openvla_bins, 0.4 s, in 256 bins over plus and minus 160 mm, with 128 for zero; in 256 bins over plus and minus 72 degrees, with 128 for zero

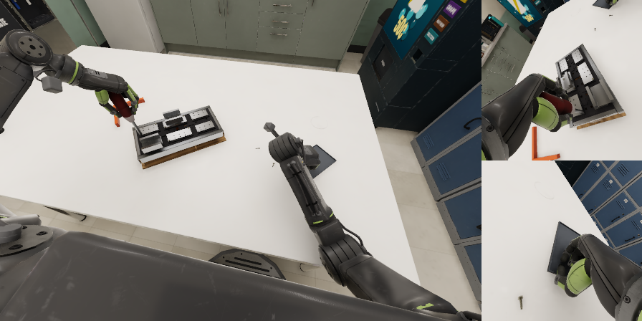R 209 19 661, 6 54 84, 89 -40 20, 1, tips 17 35 106, 19 59 108, 7 43 74, -10 40 66, -22 39 60. L -357 -155 571, -3 56 83, -84 44 -32, 25, tips 15 -23 124, 24 -62 125, 6 -63 126, -10 -43 56, -22 -42 51. Base. Head 12 56. Camera 558, 0 -56 -83

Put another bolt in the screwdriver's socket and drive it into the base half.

134 125 128 128 128 128 3 128 128 128 128 128 128 128 128 128 128 128 128 128 128 128 128 128 128 128 128 128 28 128 128 128 128 128 128 128 128 128 128 128 128 128 128 128 128 128 128 128 128
